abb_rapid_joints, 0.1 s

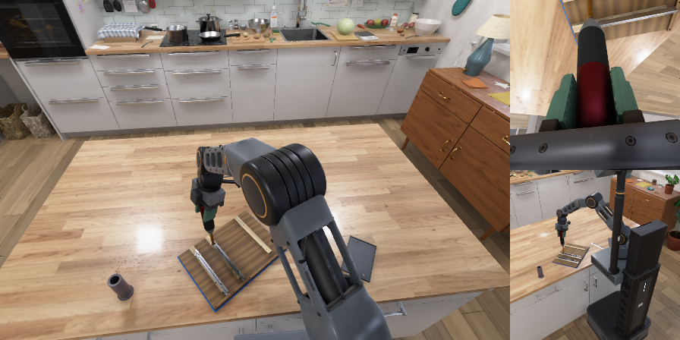R joints -27 41 85 18 58 70, 500 280 221, -16 21 -96, -80 -60 0, 34. Torso joints 555. Base. Camera 23 161 829, 73 -5 -68, -7 -100 0
MoveAbsJ [-27.1,41.3,84.7,17.7,57.8,69.9], vmax, fine, tool0;
g_MoveTo 34.4;
Set_torso [555.4];
Set_base [0.0,0.0,0.0];

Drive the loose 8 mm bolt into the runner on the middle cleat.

MoveAbsJ [-27.1,41.3,84.7,17.7,57.9,70.0], vmax, fine, tool0;
g_MoveTo 1.3;
Set_base [-0.1,0.0,0.0];
